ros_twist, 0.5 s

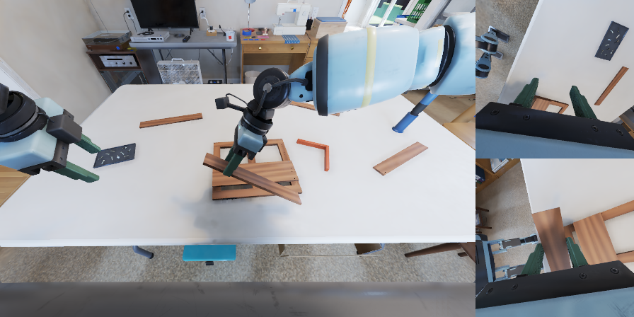R 460 23 934, -22 47 -86, 97 -2 -26, 44. L 414 309 1004, 21 0 -98, 92 34 19, 62. Base. Head 0 50. Camera 205 0 1265, 64 0 -77, 0 -100 0

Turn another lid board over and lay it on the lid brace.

right_twist: {linear: {x: -0.048, y: 0.037, z: -0.120}, angular: {x: -0.77, y: -0.44, z: 0.28}}
right_gripper: {position: 0.038}
left_twist: {linear: {x: 0.000, y: 0.000, z: 0.000}, angular: {x: 0.00, y: 0.00, z: 0.00}}
left_gripper: {position: 0.062}
cmd_vel: {linear: {x: 0.000, y: 0.000}, angular: {z: 0.000}}
head: {pan: 0.00, tilt: 0.00}
